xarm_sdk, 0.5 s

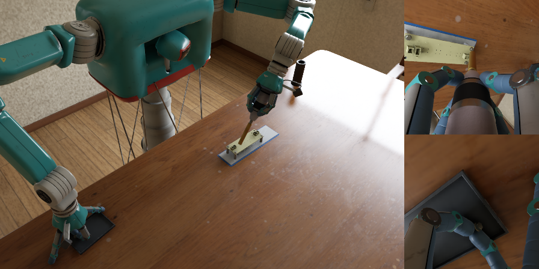R 340 -538 2, -1 0 -100, -97 -24 1, 0, tips 0 -6 111, 88 0 115, 0 7 110, -92 0 112. L 447 65 160, -1 -56 -83, 89 -39 25, 26, tips 0 21 121, 20 0 122, 0 -19 122, -19 0 122. Base. Camera 917 -643 816, -52 52 -67, 70 71 1
right.set_servo_cartesian([339.6, -537.7, 2.1, 179.7, 0.0, -75.9])
right.set_gripper_position(0)
right.move_thumb(0.0, -5.7, 110.6)
right.move_index(88.3, 0.0, 115.1)
right.move_middle(0.0, 6.8, 110.2)
right.move_ring(-91.9, 0.0, 112.4)
left.set_servo_cartesian([446.5, 64.6, 160.2, 163.1, 30.1, 57.7])
left.set_gripper_position(177)
left.move_thumb(0.0, 20.7, 121.3)
left.move_index(20.1, 0.0, 122.1)
left.move_middle(0.0, -19.0, 122.0)
left.move_ring(-19.4, 0.0, 122.2)
base.move(0.0, 0.0, 0.0)

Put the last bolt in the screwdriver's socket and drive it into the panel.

right.set_servo_cartesian([339.5, -537.6, 12.8, 180.1, 0.2, -75.9])
right.set_gripper_position(4)
right.move_thumb(0.0, -2.8, 108.7)
right.move_index(87.7, 0.0, 115.6)
right.move_middle(0.0, 3.0, 107.5)
right.move_ring(-87.4, 0.0, 115.9)
left.set_servo_cartesian([446.7, 64.5, 161.0, 163.1, 30.1, 57.7])
left.set_gripper_position(77)
left.move_thumb(0.0, -4.4, 105.3)
left.move_index(-21.9, 6.0, 82.1)
left.move_middle(2.0, 17.0, 92.0)
left.move_ring(21.6, 8.0, 86.2)
